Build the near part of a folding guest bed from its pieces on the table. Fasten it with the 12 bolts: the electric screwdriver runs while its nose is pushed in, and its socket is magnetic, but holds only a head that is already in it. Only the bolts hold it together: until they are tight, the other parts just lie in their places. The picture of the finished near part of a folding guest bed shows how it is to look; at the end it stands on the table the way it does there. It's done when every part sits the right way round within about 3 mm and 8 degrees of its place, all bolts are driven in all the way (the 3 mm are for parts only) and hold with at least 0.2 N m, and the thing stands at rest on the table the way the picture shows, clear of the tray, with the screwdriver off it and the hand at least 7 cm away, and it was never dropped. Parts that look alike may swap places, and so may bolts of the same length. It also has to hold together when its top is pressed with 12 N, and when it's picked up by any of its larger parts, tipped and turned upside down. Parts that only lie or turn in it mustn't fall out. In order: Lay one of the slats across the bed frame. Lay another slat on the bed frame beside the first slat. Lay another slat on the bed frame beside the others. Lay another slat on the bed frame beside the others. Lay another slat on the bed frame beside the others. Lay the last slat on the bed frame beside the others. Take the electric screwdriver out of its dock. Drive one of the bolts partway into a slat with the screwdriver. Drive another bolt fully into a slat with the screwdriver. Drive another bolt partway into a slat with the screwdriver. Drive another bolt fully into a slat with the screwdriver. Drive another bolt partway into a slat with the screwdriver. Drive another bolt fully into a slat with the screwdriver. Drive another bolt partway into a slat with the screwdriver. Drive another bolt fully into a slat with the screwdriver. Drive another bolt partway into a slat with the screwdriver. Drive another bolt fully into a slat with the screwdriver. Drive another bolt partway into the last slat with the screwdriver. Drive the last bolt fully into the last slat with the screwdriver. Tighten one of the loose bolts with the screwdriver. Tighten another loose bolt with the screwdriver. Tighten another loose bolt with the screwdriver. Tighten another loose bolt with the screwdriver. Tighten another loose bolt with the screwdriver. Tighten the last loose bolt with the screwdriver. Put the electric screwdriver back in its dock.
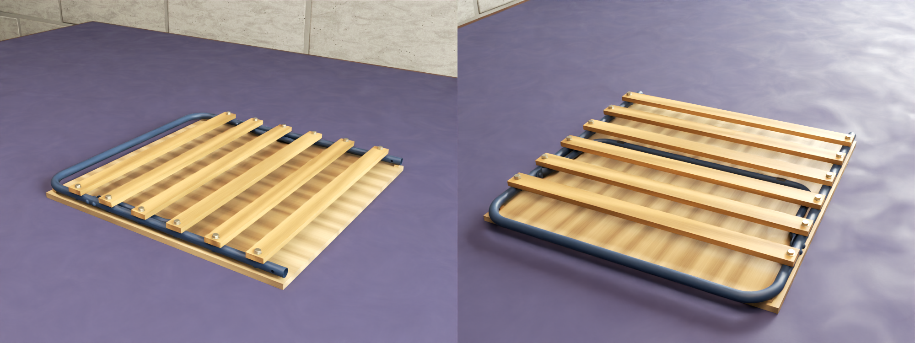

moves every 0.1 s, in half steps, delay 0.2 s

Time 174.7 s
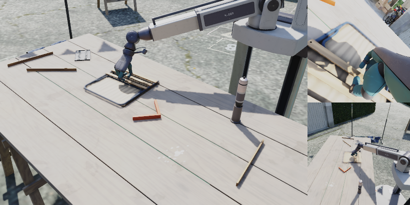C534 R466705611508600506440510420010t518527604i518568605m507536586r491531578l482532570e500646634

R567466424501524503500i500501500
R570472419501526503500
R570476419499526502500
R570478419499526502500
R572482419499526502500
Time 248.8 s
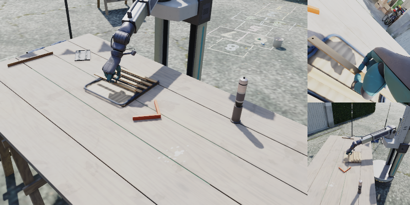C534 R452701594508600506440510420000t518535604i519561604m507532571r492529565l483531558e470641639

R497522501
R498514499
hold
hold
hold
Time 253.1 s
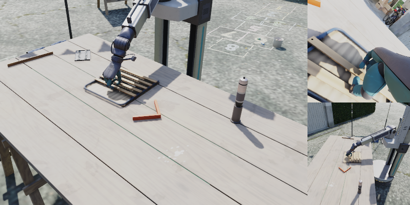C534 R452708594508600506441509420008t518527605i518568605m507534581r492530572l482531563e470648638

Rm499501502r500501502
Rm499501502
Rl500501502
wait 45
R497496501
R497482501
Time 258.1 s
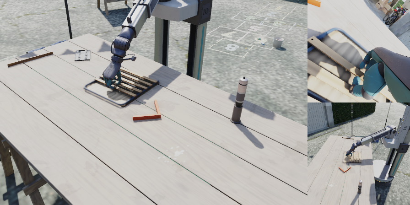C534 R452708594508600506441509420010t518527605i518568605m506536587r491532578l482532570e470648638

R490466505500504500500t499498499i499502500
R469452517500514500500t499497499i499503500
R448448529502526501500
R434456538501534503500
R428464543501536504500
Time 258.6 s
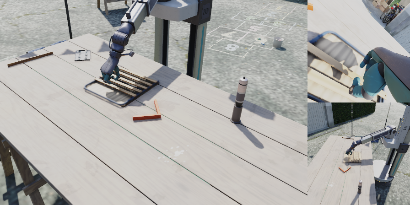C534 R448700596508600505435509424013t517525604i517571605m506537587r491532578l482532570e468643639

R426472544503538503500
R424476543503538503500
R422480543503538503500
R424482543502538505500
R424484542502540505500
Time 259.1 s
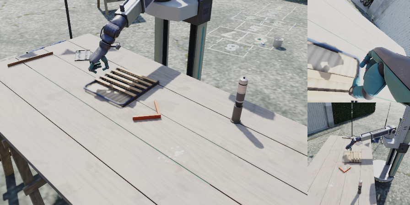C534 R430692607507600504414508450014t517524603i517571605m506537587r491532578l482532570e459635644

R424486543502540505500
R424490543503538503500
R424492543503538503500
R424492543502538505500
R424494543502538505500
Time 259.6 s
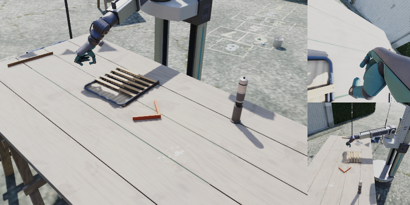C534 R410688619506600504402506482015t517524603i517571605m506537587r491532578l482532570e448632647

R424498543503538503500
R424500543503538503500
R422502543502538505500
R422504541502538505500
R424508543503538503500
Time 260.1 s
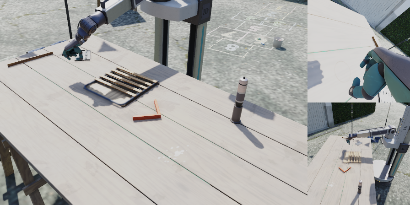C534 R391687630504600504401503517015t517524603i517571605m506537587r491532578l482532570e433631648

R426510544503538503500
R426512544503538503500
R424514543502538505500
R424516542502538505500
R429518541503538503500
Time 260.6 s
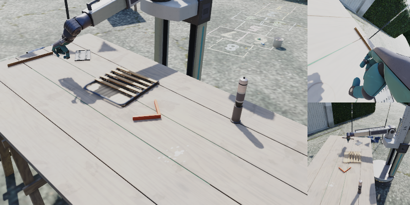C534 R371689642502600505413500550015t517524603i517571605m506537587r491532578l482532570e414634648

R436520537501532503500
R450520529501526503500
R463516521501518503500
R475510512501512503500
R484506509502508501500
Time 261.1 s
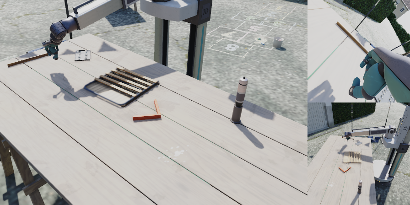C534 R355694651501600506431497573015t517524603i517571605m506537587r491532578l482532570e395639648

R490504505500504500500
R495504502500502500500
hold
R500500500
hold
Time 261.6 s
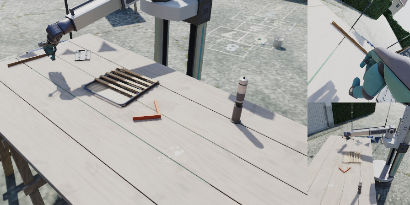C534 R352696653501600506435496576015t517524603i517571605m506537587r491532578l482532570e391641648

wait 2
B501494500
B502483500
B504468500
B507456500
B508446500
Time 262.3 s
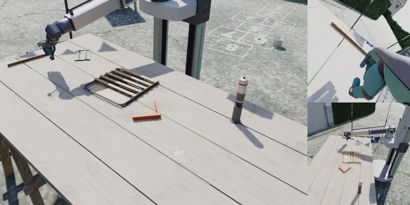C534 R349695655500600506435495576015t517524603i517571605m506537587r491532578l482532570e388642650

B509441500
B509439500
B508441500
B507447501
B506457501
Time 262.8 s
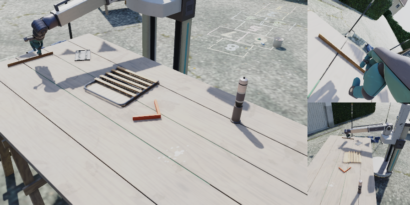C534 R324696672501600506435496576015t517524603i517571605m506537587r491532578l482532570e365642666

B505469500
B503484500
hold
hold
hold
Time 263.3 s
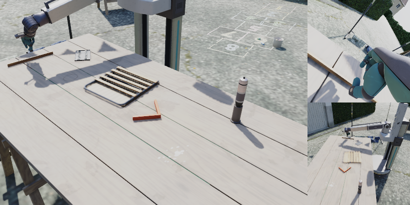C534 R310696682501600506435496576015t517524603i517571605m506537587r491532578l482532570e349641677

hold
hold
hold
hold
hold
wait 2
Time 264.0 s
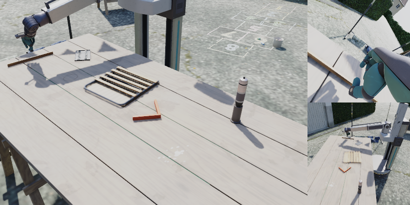C534 R311696681501600506435496576015t517524603i517571605m506537587r491532578l482532570e349642677

hold
hold
R502500501
hold
R502500501
R500500500
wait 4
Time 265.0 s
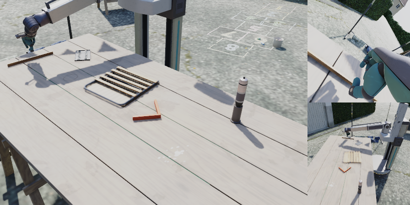C534 R311696681501600506435496576015t517524603i517571605m506537587r491532578l482532570e350642677

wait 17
R500502500
R499518497
R499536497
R499552497
R499556496
R499548496500498500500
R498534499
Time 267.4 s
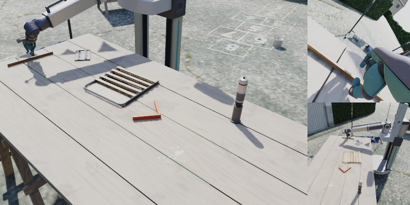C534 R311704681501600506435496576015t517524603i517571605m506537587r491532578l482532570e349647676

R497522501
R497514501
R500508500
R500502500
hold
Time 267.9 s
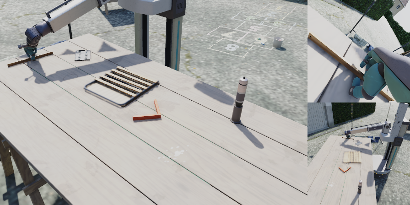C534 R311711680501600506434496575015t517524603i517571605m506537587r491532578l482532570e349655676

hold
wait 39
R494500504
R487500513
R481500517
R484500516
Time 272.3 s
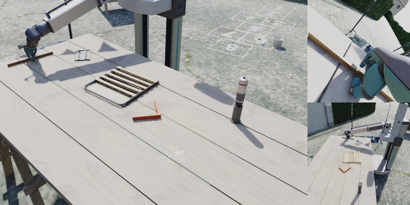C534 R310711681501600506434496575015t517524603i517571605m506537587r491532578l482532570e349655676

R487500513
R490500509
hold
hold
R503500497i500499500
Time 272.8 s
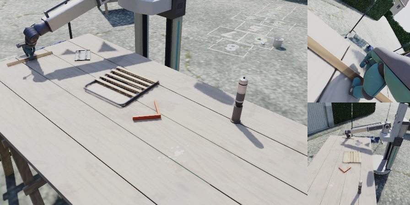C534 R307711684501600506434496575015t517524603i517571605m506537587r491532578l482532570e346655679

R507500492t500503500i500497499m500499498r500499498l500500499
R507502492t501504499i501495498m501498496r500499496l501499496
R506502494t501504499m501498496
R503502497t500503499i500497499m500498496r500499496l502499496
Rt500498501i500502502m500501503r500501502l500501502
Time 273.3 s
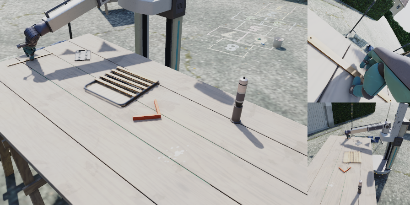C534 R308711683501600506434496575009t517527603i518568604m506535584r491531576l482532567e347655678

Rm500501503l500500502
Ri499503501
Rm500501502r500500501l500501502
Rl500501503
hold
hold
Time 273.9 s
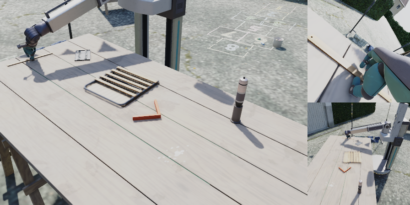C534 R309712683501600506434496575012t518526604i517570605m507536586r491532578l482532569e347656678

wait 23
R499502497
hold
R498504499
R498506499
R498508499
R500508500
R500506500
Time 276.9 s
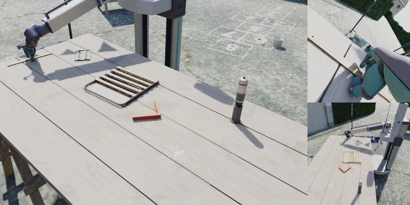C534 R308712682501600506434496575012t518526604i517570605m507536587r492532578l482532570e347657677

R500506500
R500500500
Ri500499501
hold
hold
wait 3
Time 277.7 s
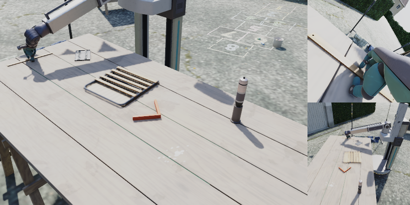C534 R309713682501600506434496575012t518526604i517569606m507536587r492532578l482532570e347657677

Rt500502500i500498499
R497502501
Rt500504499i501496498m500499496r500499496l501499497
R498502499t500504499i501495499m500498496l501499496
Rm500498496r500499496
Rt500503499i500497499m500498496r500499496l501499496
Rt500503499i500497499m500498496r500499496l501500496
Rt500503499m500499496r500499496l501500496
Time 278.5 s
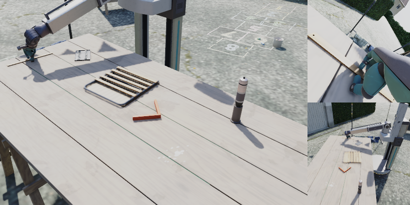C534 R308714682501600506434496575003t517530603i518564604m507534582r492531574l483531566e347658677

Rt500503500i500497500m500499496r500499496l501500497
Rt500504500m500499496r500499496l501500497
Ri501497499m500499496r500499496l500500497
R499502502t501504499i501496498m500500497r500499496
Rm500500498r500500496
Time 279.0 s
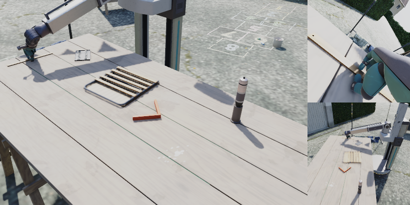C534 R308713682501600506434496575000t517533603i518562604m507532576r492529569l484531560e347657677

Ri500497500m500501498
Ri500497499
Ri500497499
Rm500500499r500501498
hold
hold
Rt500503498
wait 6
R499498502497502501500
R499492504497502503500
R499484502494500506500
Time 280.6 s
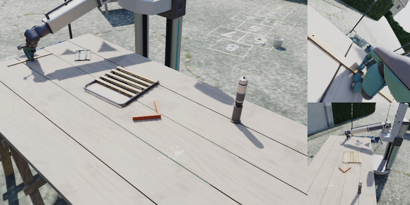C534 R309713682500600506434496575000t518534604i519561603m507532571r492529565l483531558e347657677

R499476502493500508500
R501468503
R500462500
R500460500i501496498
R500462500
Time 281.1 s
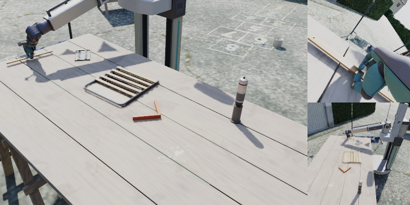C534 R308708683496600502435496576000t518535604i518561604m507532571r492529565l483531558e349653679

R500476500
hold
hold
hold
hold
hold
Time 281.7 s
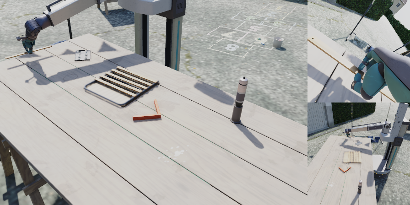C534 R309701682496600502435496576000t518535604i519561604m507532571r492529565l483531558e350646679

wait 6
R508498494500496500500t499502499
R520494486500492500500
R542490470500484500500t500504498i501494497
R562488456499478497500
R575488448499472497500t500504498
R583490442499470496500
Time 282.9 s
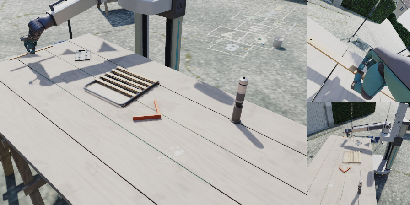C534 R315700678496600502429496570000t518535604i519561604m507532571r492529565l483531558e355646678

R586492441501468496500
R585492438499468496500
R582492440499468497500
R582492440499468497500
R584492440499468496500
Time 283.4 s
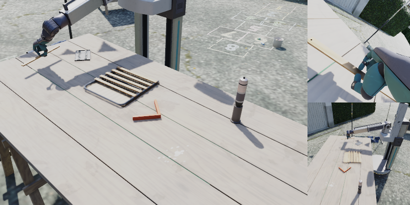C534 R337697662498600501412498548000t518534604i519561604m507532571r492529565l483531558e377642672

R584494440499468496500
R583496442499468496500
R584496440499468496500
R584496440499468496500
R584496440499468497500
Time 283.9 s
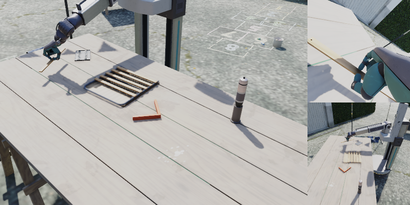C534 R359696647501600501402500521000t518534604i519561604m507532571r492529565l483531558e397640666

R583496442499468497500
R583498442499468496500
R584500440499468496500
R585498438499468496500
R582498440499468496500
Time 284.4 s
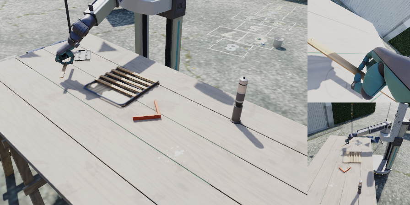C534 R382695631503600502400503491000t518534604i519561604m507532571r492529565l483531558e415639659

R582498441498468495500
R582502441498468495500
R584504440499468496500
R584504440499468496500
R582504440499468496500
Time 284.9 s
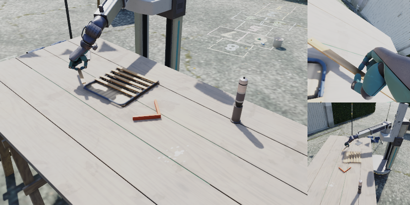C534 R404695615505600502407506463000t518534604i519561604m507532571r492529565l483531558e431638652

R582504440499468496500
R584506440499468496500
R583506442499468497500
R583508442499468497500
R576508446499472496500
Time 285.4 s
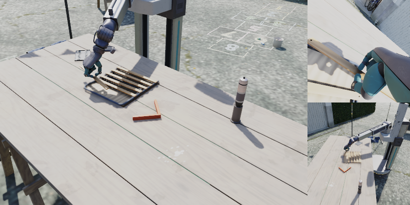C534 R427697599507600505422508438000t518534604i519561604m507532571r492529565l483531558e445639642

R562508454499476496500
R545506467499482496500
R531504479499488497500
R517502487499492497500
R511502491
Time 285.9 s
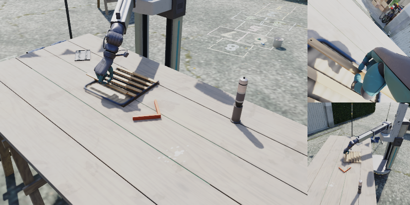C534 R444699587508600506437510423000t518534604i519561604m507532571r492529565l483531558e456641632

R506502496498498499500
R501500498
hold
hold
hold
hold
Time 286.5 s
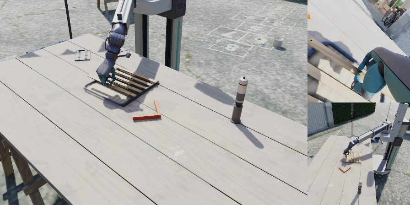C534 R446699585508600506440509421000t518534604i519561604m507532571r492529565l483531558e458641631

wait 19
R497502501
R497516501
R495530502501498498500
R495534502
R496528501
R498522499
R500514500
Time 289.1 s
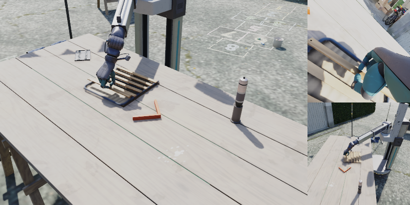C534 R446704585509599506441510420000t518534604i519561604m507532571r492529565l483531558e457646631

hold
R497500501
hold
hold
hold
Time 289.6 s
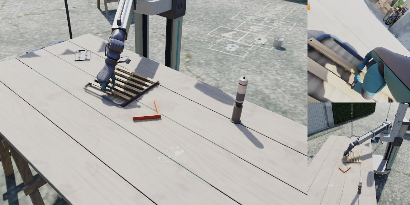C534 R446707585508599506441510420000t518534604i519561604m507532571r492529565l483531558e457649631

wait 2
R498500499
hold
R498502499
hold
R499502502
R499502502
R498502499
R498500499
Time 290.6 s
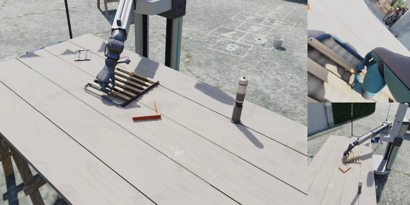C534 R446708585508599506441510420000t518534604i519561604m507532571r492529565l483531558e457649631

Ri500495498
hold
hold
hold
hold
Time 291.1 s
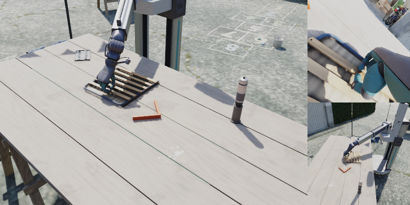C534 R446708585508599506441510420000t517534605i519560604m507532571r492529565l483531558e457649631

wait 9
R497498501500502500500
Rt501505497
R497498501500502500500
hold
hold
hold
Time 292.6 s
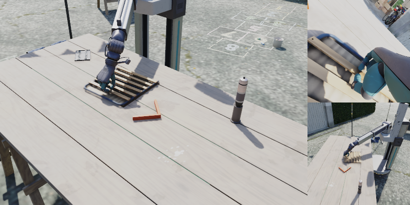C534 R446708585508599506440510421000t518534604i519560604m507532571r492529565l483531558e457649631

hold
hold
hold
hold
Ri501495497
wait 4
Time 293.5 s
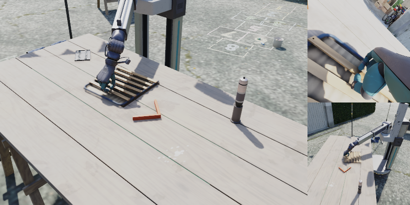C534 R446708585508599506440510421000t518534604i519560604m507532571r492529565l483531558e457649631

hold
hold
hold
R498498499500498500500t500505497
hold
hold
R499500502
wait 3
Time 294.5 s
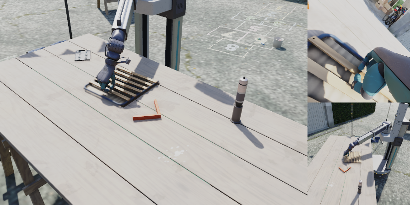C534 R446708585508599506440510420000t518534604i519560604m507532571r492529565l483531558e457649631

hold
hold
hold
hold
hold
Rt499505497
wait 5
